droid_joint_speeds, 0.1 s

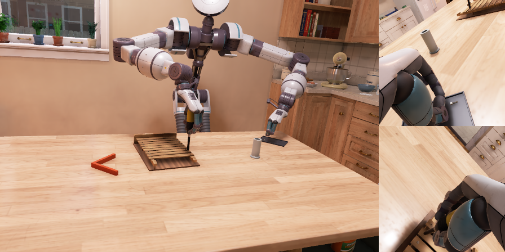R joints 96 51 -84 85 68 -55 18, 837 -306 147, -10 -9 -99, 94 33 -12, 21, tips 22 39 152, 33 79 154, 9 81 154. L joints 85 63 -95 104 80 -19 1, 656 221 31, 1 -23 -97, -77 63 -15, 0, tips 24 -50 133, 28 -65 135, 9 -54 87. Torso joints 488. Base. Camera 2050 -702 539, -91 30 -29, 29 96 8

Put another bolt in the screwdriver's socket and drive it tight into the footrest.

[0.01, -0.02, 0.00, -0.02, 0.00, -0.01, -0.01, 0.95, 0.000, 0.000, 0.000, 0.000, 0.000, 0.000, 0.000, 0.000, 0.000, 0.00, 0.00, 0.00, -0.01, 0.01, 0.00, -0.01, 1.00, 0.000, 0.000, 0.000, 0.000, 0.000, 0.000, 0.000, 0.000, 0.000, 0.000, 0.000, 0.000, 0.00]
